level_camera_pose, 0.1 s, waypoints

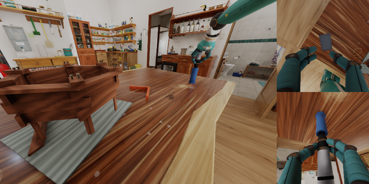R 415 75 678, 9 85 52, -97 -4 23, 20, tips 0 -19 145, 12 17 147, -12 18 146. L -597 -55 -229, 0 100 0, 21 0 98, 33, tips 0 26 146, 12 -24 147, -12 -24 146. Base. Head -44 25. Camera 236, 0 42 91, 100 0 0
R604519420509585552403496523020t500500500i500500500m500500500 L351486193500600500521500598033t500500500i500500500m500500500 B500500500 E500500

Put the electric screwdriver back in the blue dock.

R604520419509585552403496523006t500526487i500481492m500477489 E502500
